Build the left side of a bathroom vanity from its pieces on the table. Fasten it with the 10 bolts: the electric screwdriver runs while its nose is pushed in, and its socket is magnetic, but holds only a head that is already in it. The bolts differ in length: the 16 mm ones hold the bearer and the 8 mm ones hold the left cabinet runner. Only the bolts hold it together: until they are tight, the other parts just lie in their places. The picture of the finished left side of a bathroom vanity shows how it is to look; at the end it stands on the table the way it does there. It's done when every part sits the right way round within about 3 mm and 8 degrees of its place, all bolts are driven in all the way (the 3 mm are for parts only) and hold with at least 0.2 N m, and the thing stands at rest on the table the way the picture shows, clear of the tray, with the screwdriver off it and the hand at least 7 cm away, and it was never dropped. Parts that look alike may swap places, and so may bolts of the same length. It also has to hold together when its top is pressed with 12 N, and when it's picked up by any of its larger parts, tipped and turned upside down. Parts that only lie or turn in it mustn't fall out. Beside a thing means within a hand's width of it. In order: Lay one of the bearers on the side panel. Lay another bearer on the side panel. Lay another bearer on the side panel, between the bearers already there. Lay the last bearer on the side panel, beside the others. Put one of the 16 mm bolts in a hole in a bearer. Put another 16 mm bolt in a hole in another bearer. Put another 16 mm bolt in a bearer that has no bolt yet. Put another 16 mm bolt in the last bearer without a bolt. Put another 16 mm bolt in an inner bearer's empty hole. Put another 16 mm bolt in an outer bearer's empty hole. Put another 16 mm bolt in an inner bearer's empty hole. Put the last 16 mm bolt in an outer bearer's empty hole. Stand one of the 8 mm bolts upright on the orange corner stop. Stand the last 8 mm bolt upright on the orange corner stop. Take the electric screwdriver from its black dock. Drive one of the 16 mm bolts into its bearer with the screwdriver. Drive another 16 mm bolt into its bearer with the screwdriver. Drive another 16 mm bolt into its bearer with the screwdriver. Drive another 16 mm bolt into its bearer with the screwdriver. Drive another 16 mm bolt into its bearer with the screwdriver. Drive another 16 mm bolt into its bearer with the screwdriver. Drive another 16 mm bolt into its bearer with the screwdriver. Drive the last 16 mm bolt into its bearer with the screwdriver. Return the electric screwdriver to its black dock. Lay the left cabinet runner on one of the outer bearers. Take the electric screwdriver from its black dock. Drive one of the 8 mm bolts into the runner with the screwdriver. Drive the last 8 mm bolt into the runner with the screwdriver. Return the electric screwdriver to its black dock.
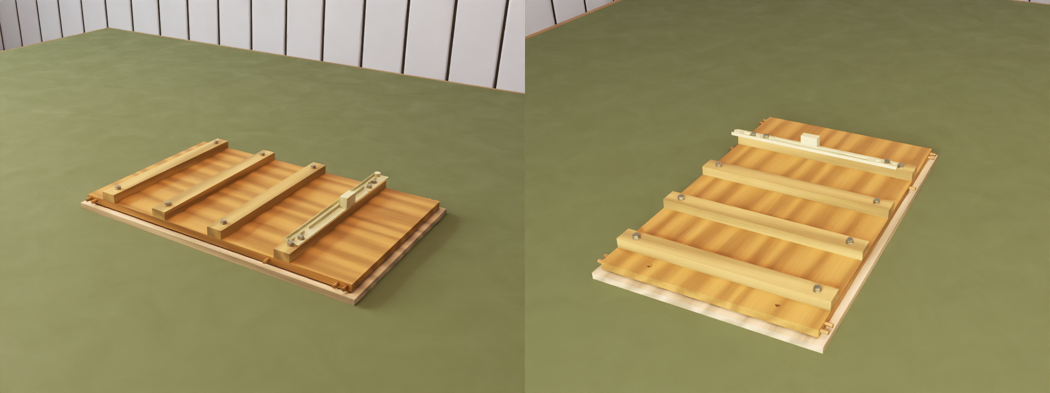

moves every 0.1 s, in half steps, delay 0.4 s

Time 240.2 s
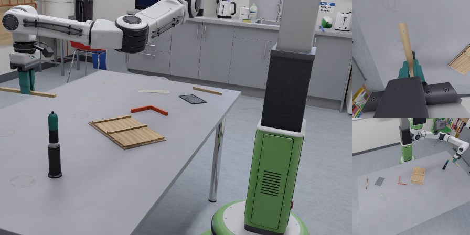C521 R385611575500600500521500598015e467558567

B500436500
B501439500
B501444500
B500450500
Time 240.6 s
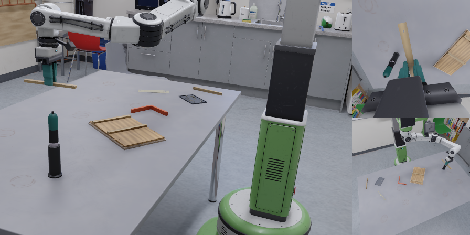C521 R394611601500600500521500598015e477558595

B500455499
B501462499
B501470500
B500478500
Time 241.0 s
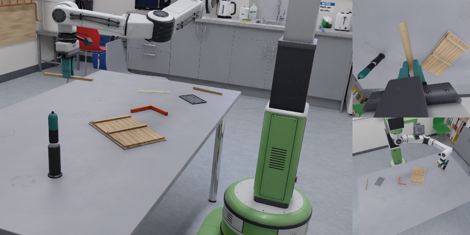C521 R404611627500600500521500598015e486558619

B500486500
hold
hold
hold
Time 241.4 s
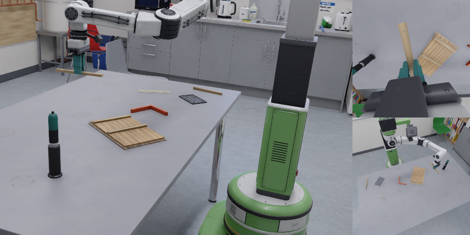C521 R408611640500600500521500598015e490558632

hold
hold
hold
hold
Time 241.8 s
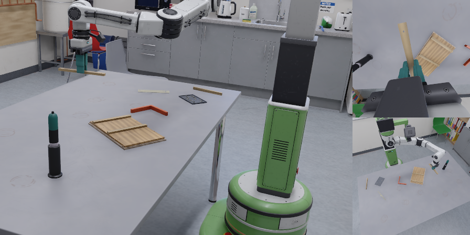C521 R409611642500600500521500598015e491558633

hold
hold
hold
hold
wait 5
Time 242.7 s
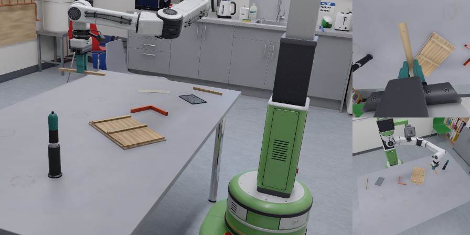C521 R409611642500600500521500598015e491558633

hold
R503504503500498500500
R508510506500494500500
R517522514500488500500
R527534525500482500500
R536548538500476500500
R542560545500470500500
R548570546502466499500
R551574543502464499500e542554506
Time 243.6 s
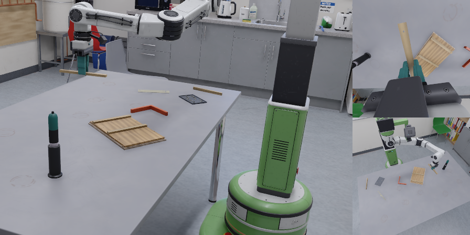C521 R411615644500600500515500599015e494562633

R551572546500464500500
R549570547500464500500
R549572550502464499500
R550572549502464499500
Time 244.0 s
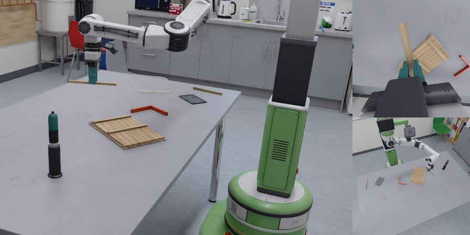C521 R421628653501600500492500600015e502574634

R552574550500466500500
R550574549500468500500e543552529
R542574543500472500500
R532572531500478500500
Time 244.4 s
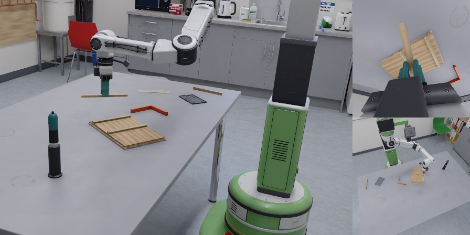C521 R431644663501600501466500594015e511587638

R521568521500486500500
R512562514500492500500
R507550508500496500500
R504538505500498500500
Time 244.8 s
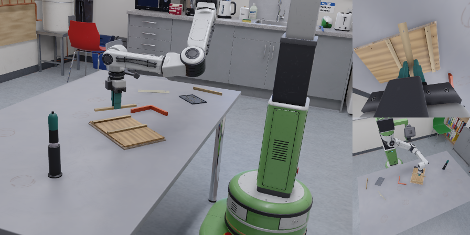C521 R441660673500600501446499584015e519597644

R501522502
R500512500
hold
hold
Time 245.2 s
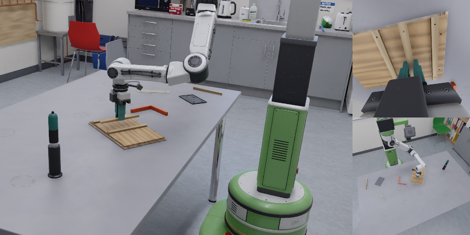C521 R444673676501600501441499581015e521602649

hold
R500500500
hold
hold
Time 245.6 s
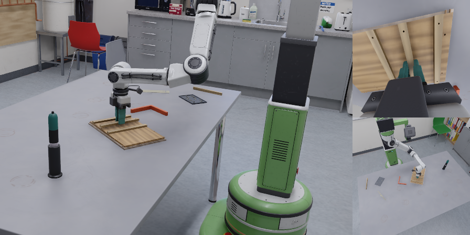C521 R444675676501600501441499580015e521603649

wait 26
R500502500497498500500
R498504501
R498506501499500498500
R500504500
hold
R500500503
R498500501
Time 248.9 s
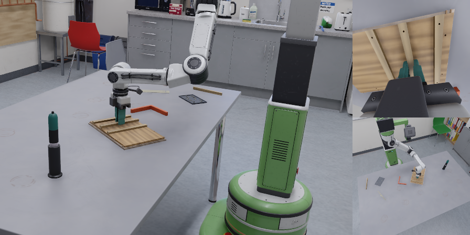C521 R443676676501600500440501580015e520603650

hold
hold
hold
R500502500
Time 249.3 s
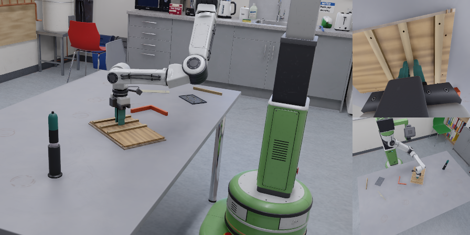C521 R443677676502600500440501580015e520603650

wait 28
R500500500500500500515
hold
hold
hold
hold
hold
R500500500
hold
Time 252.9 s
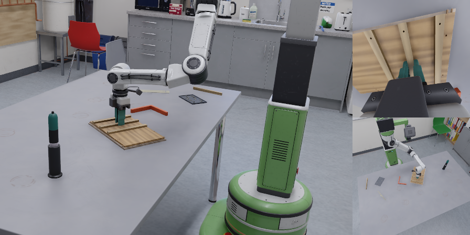C521 R443677676501600500440501580016e520603650

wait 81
R500494500
R500488500
R500476500
R501464502e498486486
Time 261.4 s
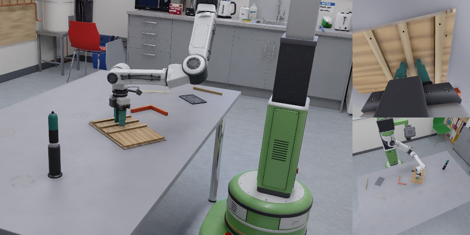C521 R443677676501600500440501580030e520603650

R501448504
R503436513500502500500
R506436534500506500500
R511448562500510500500
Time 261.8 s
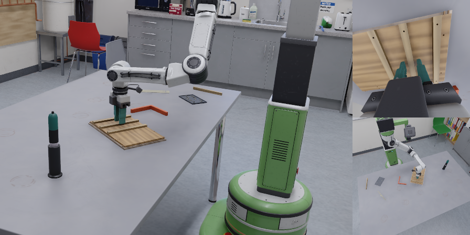C521 R443672676501600500440501580030e520602648

R514468586500512500500
R516486598500514500500e468512518
R515494603502516499500
R515494603502516499500
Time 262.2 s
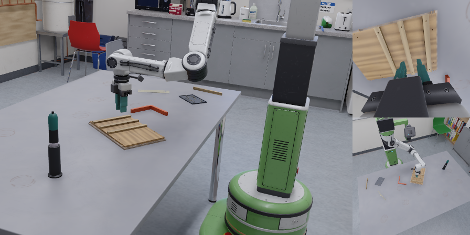C521 R445659683501600499444501583030e518599646

R518494603500516500500
R520494605500516500500
R518492603500516500500e450518543
R518490603500516500500e432500535
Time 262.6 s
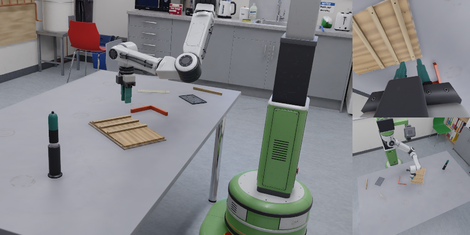C521 R448657704501600500453501588030e511603651

R521490604500516500500e427496537
R522494605500516500500e420492543
R524498604502518499500e428498555
R525500602502518499500
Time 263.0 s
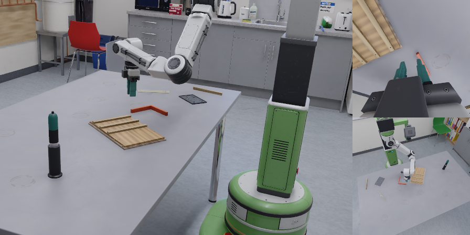C521 R452655727501600499464501593030e499606660

R531500600501516502500e439500567
R536498599501516502500e439494567
R542498594501518502500
R548500591502518499500e472512577
